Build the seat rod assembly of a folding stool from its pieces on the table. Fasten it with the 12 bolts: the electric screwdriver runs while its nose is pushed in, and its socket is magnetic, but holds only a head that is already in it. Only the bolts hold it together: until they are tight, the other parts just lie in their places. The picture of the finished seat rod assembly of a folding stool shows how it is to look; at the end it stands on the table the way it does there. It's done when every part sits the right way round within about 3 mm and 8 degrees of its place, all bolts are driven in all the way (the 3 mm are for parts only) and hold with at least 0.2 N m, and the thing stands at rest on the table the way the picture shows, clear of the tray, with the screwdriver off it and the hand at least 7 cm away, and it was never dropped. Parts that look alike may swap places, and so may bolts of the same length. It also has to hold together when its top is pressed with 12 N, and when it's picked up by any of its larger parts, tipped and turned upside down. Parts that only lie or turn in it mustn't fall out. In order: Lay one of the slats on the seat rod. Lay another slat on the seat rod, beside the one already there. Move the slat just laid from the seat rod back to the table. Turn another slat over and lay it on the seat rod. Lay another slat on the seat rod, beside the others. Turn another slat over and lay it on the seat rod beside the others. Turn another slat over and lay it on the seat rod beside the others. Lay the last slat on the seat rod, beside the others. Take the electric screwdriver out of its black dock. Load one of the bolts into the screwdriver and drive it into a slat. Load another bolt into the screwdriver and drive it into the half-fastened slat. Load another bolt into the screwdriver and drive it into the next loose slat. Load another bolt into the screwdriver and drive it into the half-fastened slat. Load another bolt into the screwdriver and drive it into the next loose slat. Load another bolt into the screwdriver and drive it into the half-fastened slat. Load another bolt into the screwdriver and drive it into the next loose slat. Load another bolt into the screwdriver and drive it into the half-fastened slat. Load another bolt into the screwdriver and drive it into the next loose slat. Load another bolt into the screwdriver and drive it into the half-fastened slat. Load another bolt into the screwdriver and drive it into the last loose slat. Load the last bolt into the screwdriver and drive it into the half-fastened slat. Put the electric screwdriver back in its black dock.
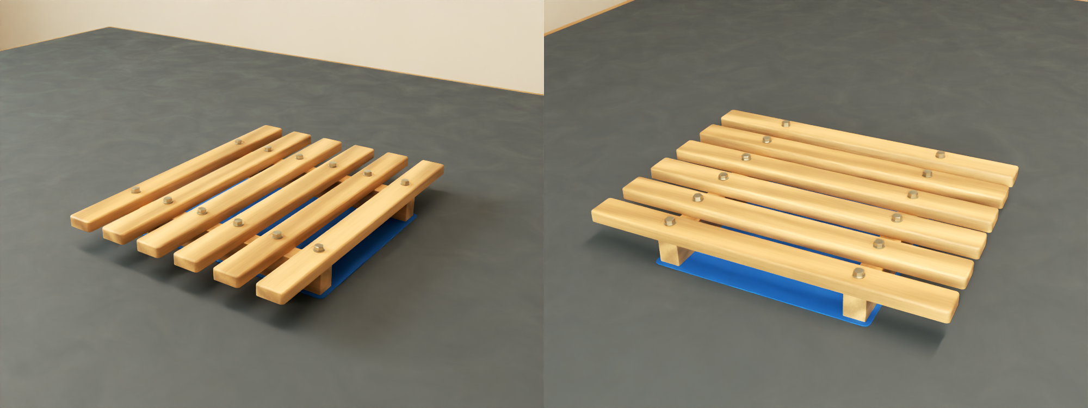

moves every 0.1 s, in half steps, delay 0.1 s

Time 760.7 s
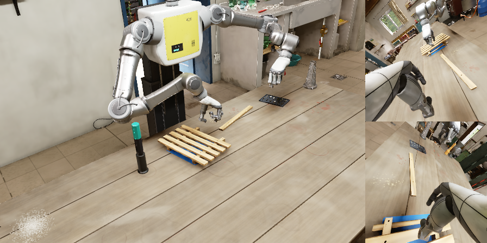C530 R521695588490599497597510520024t515523622i517578624m507547580r489544571e419665571 L607677636499600501567500575021t515475623i517423623m507453580r489456572e618624742

R510498518499526494500 L458512492499538502500
R510498518499526494500 L457512493499538502500
R510498518499526494500 L458512495499536502500
R511498519500526496500 L458512495502536501500
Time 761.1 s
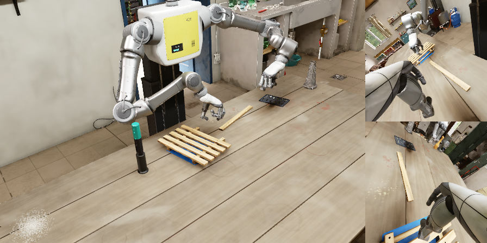C530 R524695592494600498600506500024t515523622i517578624m507547580r489544571e421672578 L598680633498600501585501553021t515475623i517423623m507453580r489456572e619629734

R512498518499526494500 L459512493502536501500
R512498518499526494500 L461512494499536502500
R511498519499526494500 L458512495499536502500
R511498519499526494500 L457512493500536500500
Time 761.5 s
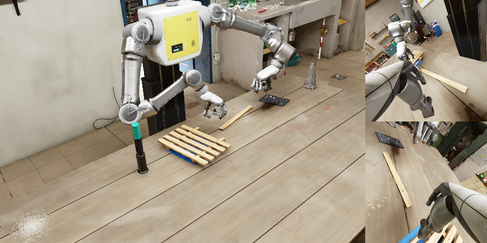C530 R527695595497600499598502480024t515523622i517578624m507547580r489544571e426678587 L589684632498600501596502528021t515475623i517423623m507453580r489456572e619633725

R511498519500526493500 L458514495500536500500
R511498516500526493500 L458514495499538502500
R510498518500526496500 L458514495501538503500
R510498518500526496500 L458514492500536500500
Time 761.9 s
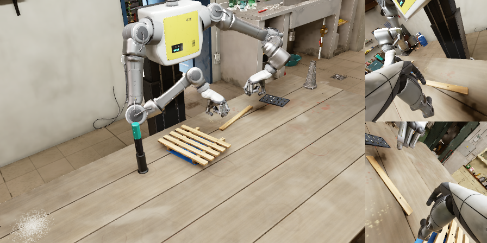C530 R530694599502600499592498461024t515523622i517578624m507547580r489544571e430684596 L579687631497600501600503500021t515475623i518423623m507453580r489456572e619638716

R512498518499526494500 L458514492500536500500
R511498519499526494500 L457512493500536500500
R510500518499526494500 L458512495500536500500
R511504516499526494500 L458512495499536502500
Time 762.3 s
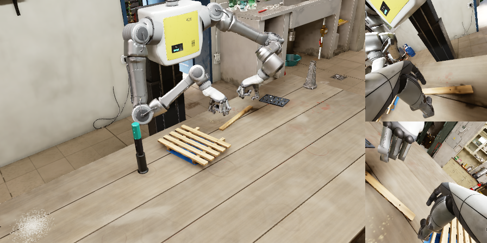C530 R533694603506600499582495443024t515523622i517578624m507547580r489544571e436688606 L570690629497600502596503472021t515475623i517423623m507453580r489456572e617642704

R511508516500524496500 L459512493499536502500
R509518515500520496500 L458516495500536500500
R505530510499516497500 L458520495500536500500
R501536506499510497500 L463530495500530500500
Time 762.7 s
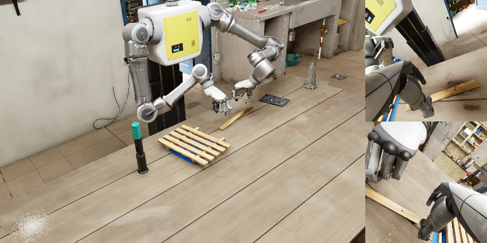C530 R535696606509600498570492429024t515523622i517578624m507547580r489544571e440690615 L561694628497600502585504447021t515475623i517423623m507453580r489456572e614645693

R499536502e483502501 L474540495500522500500e485514469
R498530499 L485542497500512500500e495498478
R498524499 L494538498
R499514502 L497524501
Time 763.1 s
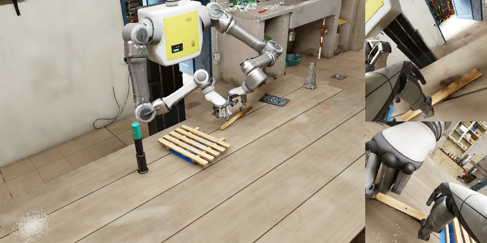C530 R536704607510599497567491426024t515523622i517578624m507547580r489544571e437691617 L555702628497600503574505433021t515475623i517423623m507453580r489456572e611648686

hold
hold
hold
hold
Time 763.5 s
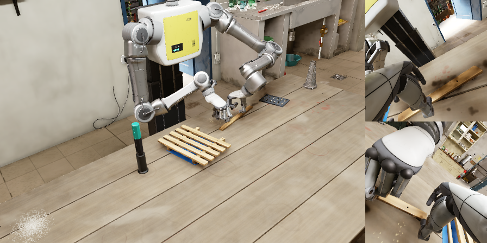C530 R536706607510599497567491426024t515523622i517578624m507547580r489544571e436691617 L554705628497600503574504433021t515475623i517423623m507453580r489456572e610648686

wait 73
R497500501
R499508497500498500500 L499508502498498499500
R503522495500494500500 L500522500498494496500
R506532494500492500500 L500534500498494496500
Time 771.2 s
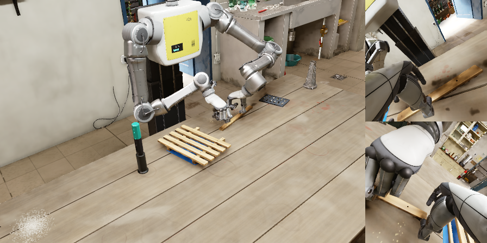C530 R536708606510599497568491427024t515523622i517578624m507547580r489544571e435691617 L555707628497600502575503434021t515475623i517423623m507453580r489456572e610649687

R504538493501494498500 L498538499498494496500
R500532496501496498500 L500532500498494496500
R498522499 L499522502
R499514502 L498514503
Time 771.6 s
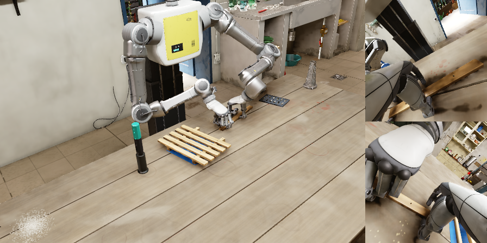C530 R537715605510599498571492430024t515523622i517578624m507547580r489544571e433690615 L555715627500600501578501438021t515475623i517423623m507453580r489456572e608652688

R499508502 L499510502
R499508502
hold
Rt500502502i500497500 L497500501
Rt500504502i500495500
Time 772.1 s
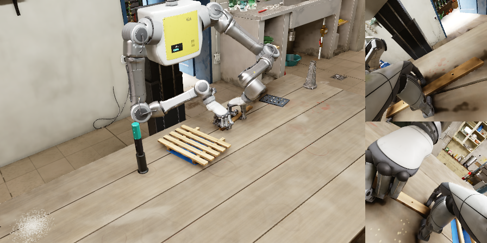C530 R537716605510599498571492430024t515523621i517578624m507547580r489544571e432690615 L555716627500600501578500438021t515475622i517423623m507453580r489456572e608653689

hold
Rt501504501i501495500
R500506500t501504501i501495500
Rt501504501i501495500
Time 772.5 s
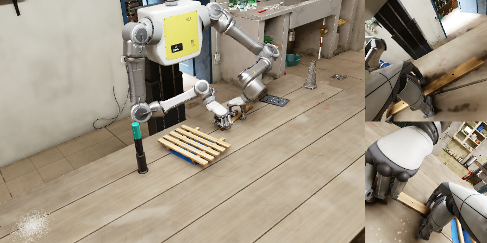C530 R537716605510599499571492430020t515524621i517573624m507547580r489544571e432690615 L555716627500600501578500438021t515475622i517423623m507453580r489456572e608653689

Ri500495500
Rt500504501i500495500
Ri500495500
Rt501504501i501495500
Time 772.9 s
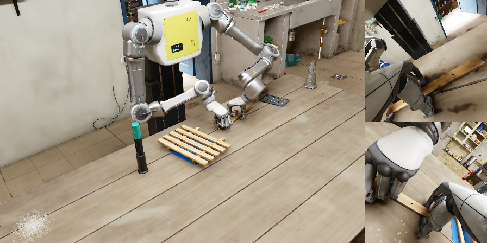C530 R537716605510599499571492430014t516527621i518568624m507547580r489544571e432690615 L555716627500600501578500438021t515475622i517423623m507453580r489456572e608653689

Rt500501501i500499500
Rt500504500i501496498m500500499
Rt500509499i501491496m500500496r500500497
Rt501513497i502487494
Rt501513497m500500496r500500497
Rt501513498m500500497r500500497
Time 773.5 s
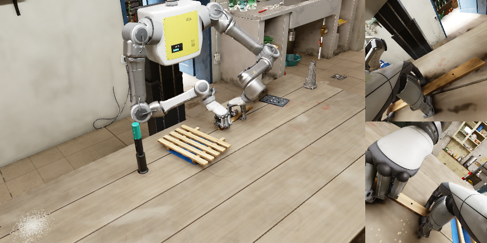C530 R537716605510599498571492430011t516528621i519564623m507547578r489544570e432690615 L555716627500600501578500438021t515475622i517423623m507453580r489456572e608653689

Rt501513498m500500497r500500497
Rt501513498m500500497r500500497
Rt501513498m500500497r500501497
Rt501513498m500500497r500501497
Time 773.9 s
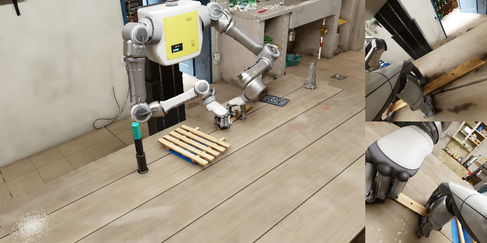C530 R537716605510599498571492430011t516529621i519564623m507547573r489544565e432690615 L555716627500600501578500438021t515475622i517423623m507453580r489456572e608653689

Rt501513498m500500497r500501497
Rt501513498m500500497
Rt501513498m500501497r500501498
Rt501513497
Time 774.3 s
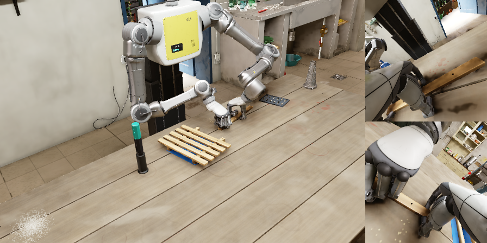C530 R537716605510599498571492430011t516529621i519564623m507547570r489545562e432690615 L555716627500600501578500438021t515475622i517423623m507453580r489456572e608653689

Rt501513497r500501499
Rt501513497
R500502500t501513498
R499498502t501513498e503500492
R499494502t501513497
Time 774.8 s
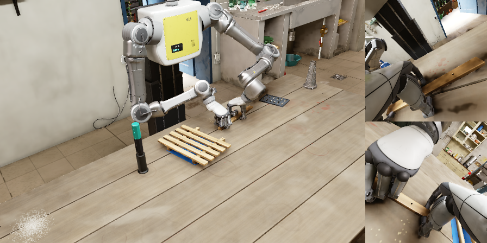C530 R537716605510599498571492430011t516529621i519564623m507548568r489546560e432690616 L555716627500600501578500438021t515475622i517423623m507453580r489456572e608653689

R499490502498500499500t501513497
R499490502t501513497
Rt501513497
R497496501t501513496
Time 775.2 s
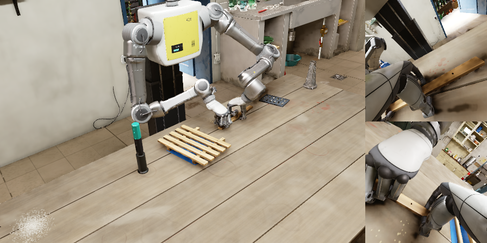C530 R537715605510599498571491430011t516529622i519564623m507548568r489546560e432690615 L555716627500600501578500438021t515475622i517423623m507453580r489456572e608653689

Rt501513496 Lt501497500i500502500
Rt501513496 Lt501495500i500505500
Rt501513496
Rt501513496 Lt501495500i501505500
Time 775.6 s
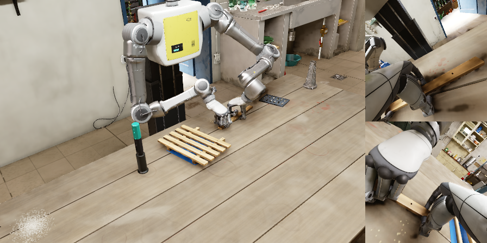C530 R537715605510599498571491430011t516529622i519564623m507548568r489546560e432690615 L555716627500600501578500438016t516472622i517426624m507453580r489456572e608653689

Rt501513496 Lt501495500i501505500
Rt501513496 Lt501495500i500501500
Rt501513496 Lt501495500i500499500
Rt501513496 Lt500497499i500504499r500500499
Rt501513496 Lt500493498i501510497m500500497r500500497
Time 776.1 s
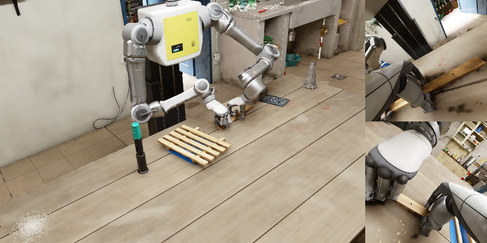C530 R537715605510599498571491430011t516529622i519564623m507548568r489546560e432690615 L555716627500600501578501438010t517467622i518428624m507453580r489456572e608653689

Rt501513496 Lt500489496i502515494
Rt501513496 Lt501488496i503514494m500500496r500500497
Rt501513496 Lt501487496i503514495m500500497r500500497
Rt501513496 Lt501487496m500500497r500500497
Rt501513496i502489495 Lt501487496m500500497r500500497
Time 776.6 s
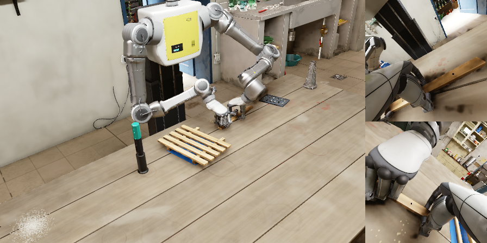C530 R537715605510599498571491430011t516529622i519564623m507548568r489546560e432690615 L555717627500600501578501438008t517466622i518431623m507453576r489456568e608653689

Rt501513496 Lt501487496m500500497r500499497
Rt501513496 Lt501487496m500500497r500499497
Rt501513496 Lt501487496m500500497r500499497
Rt501513496 Lt501487496m500500497r500499497
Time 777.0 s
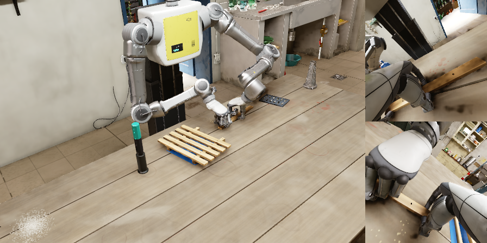C530 R537715605511599498571491430011t516529622i519564623m507548568r489546560e432690615 L555716627500600501578501438008t517466622i519431624m507453572r489455564e608653689

Rt501513496 Lt501487496m500499497
Rt501513496 Lt501487496i501514494r500499498
Rt501513496 Lt501487496r500499499
Rt501513496 Lt501487496m500499499
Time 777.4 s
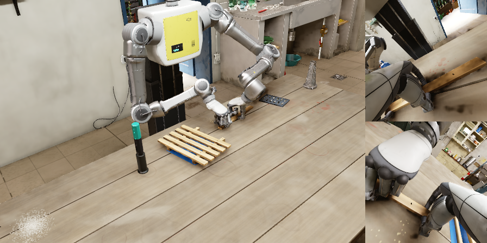C530 R537715605510599498571491430011t516529622i519564623m507548568r489546560e432690615 L555716627500600501578501438009t517466622i518431623m507452568r489454560e608653689

Rt501513496 Lt501487496
Rt501513496 Lt501487496
Rt501513496 Lt501487496
Rt501513496 Lt501487496
Rt501513496 Lt501487496
Rt501513496 Lt501487496
Rt501513496 Lt501487496
Rt501513496 Lt501487496
Rt501513496 Lt501487496
Rt501513496 Lt501487496
Rt501513496 Lt501487496
Rt501513496 Lt501487496
Rt501512497i502490496 Lt501487496
Rt501505499i501495499 Lt501487496
Rt500499500i500499500 Lt501487496
Ri500500499 Lt501487496
Rt500499500i500501499 Lt501487496
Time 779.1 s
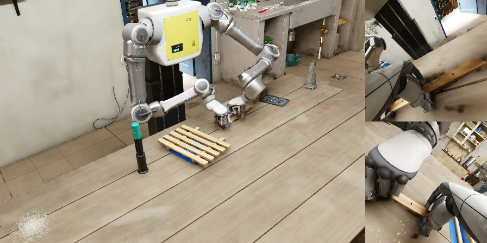C530 R537715605510599498571491430012t516529622i519565624m507548568r489546560e432690615 L555716627500600501578501438009t517466622i518431623m507451568r489454560e608653689

Lt500487496
Rt500498500i500502500 Lt500487496
Rt499494500i499507500m500499502r500499502 Lt500487496
Rt499491500i498514500m500499506r500499505 Lt500487496
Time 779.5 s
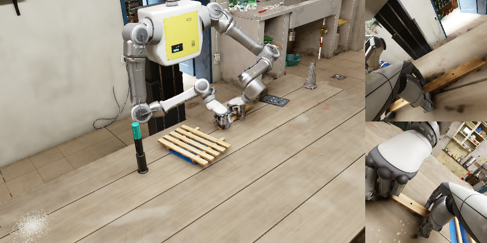C530 R537715605510599498571491430015t516527622i519567623m507548568r489546560e432690615 L555716627500600501578501438009t517466622i518431623m507451568r489454560e608653689

Rt499494500i498510500m500498508r500497507 Lt500487496
Rt500498500m500499508r500498507 Lt500487496
Rt500502500m499500506r500499506 Lt500487496
Rm499501504 Lt500487496
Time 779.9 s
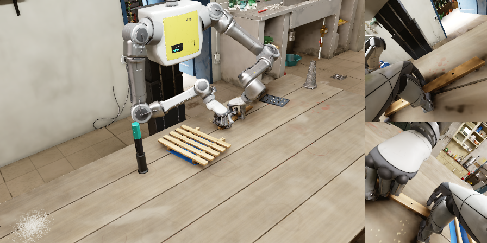C530 R537715605510599498571491430026t515520622i517579623m507546577r489543568e432690615 L555716627500600501578501438009t517466622i518431623m507451568r489454560e608653689

Rt500502500 Lt500487496
Lt500487496
R499492502m500500501 Lt500487496
R500482500 Lt500487496
R498468499 Lt500487496
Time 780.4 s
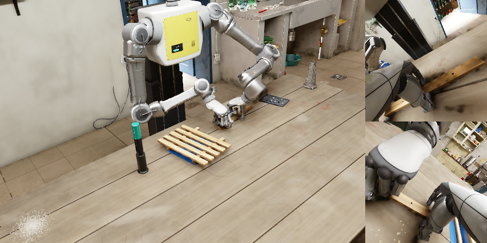C530 R537714605511599498571491430025t515522622i517579623m506547580r489543571e432690615 L555716627500600501578501438009t517466622i518431623m507451568r489454560e608653689

R498454499 L499496502t500487496
R499438502 L497488501t500487496
R501428503e539498487 L498482499t500487496
R501424503 L500474500t500487496
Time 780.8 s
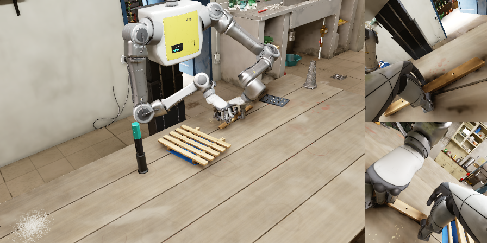C530 R537704605511599498571491430024t515522622i517579623m506547580r489543571e436690614 L555715627500600501578501438009t517466622i518431623m507451568r489454560e608653689

R499424502 L500468500t500487496
R496436500 L497460501t500487496
R494452498i500499500 L497456501t500487496
R485458479499498502500t500501500 L489460491499490502500t500487496
